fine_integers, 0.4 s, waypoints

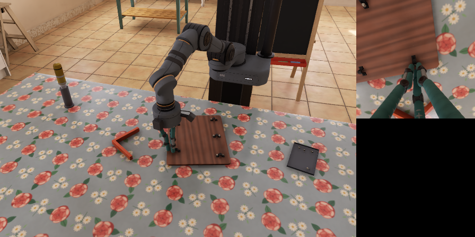R 660 -127 28, -2 6 -100, 67 75 3, 9. Base. Camera 1396 147 766, -76 -25 -60, -31 95 -1
66033,-12702,2848,-11031,-28952,-769,947,0,0,0

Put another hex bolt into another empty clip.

66034,-12696,2902,-10999,-28952,-797,1696,0,-7,1
